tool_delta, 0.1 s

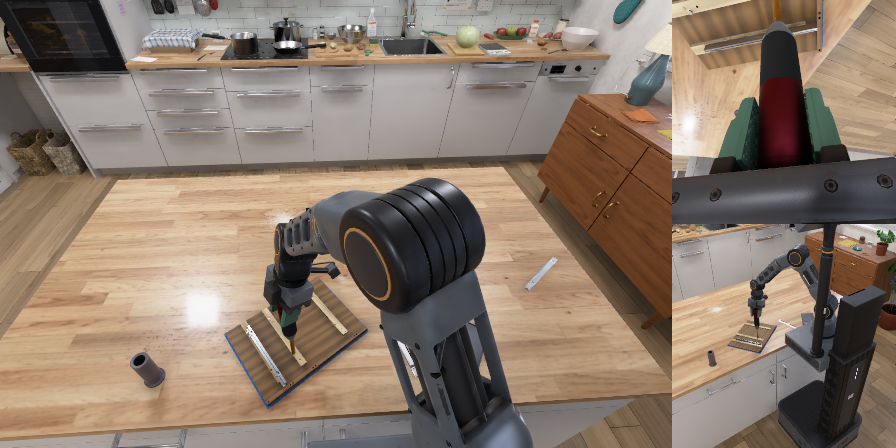R -111 612 385, -21 96 -17, 62 0 -78, 35. Base. Camera 829, 0 68 73, 100 0 0

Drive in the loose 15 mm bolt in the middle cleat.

R498500491499500496465 B500500500
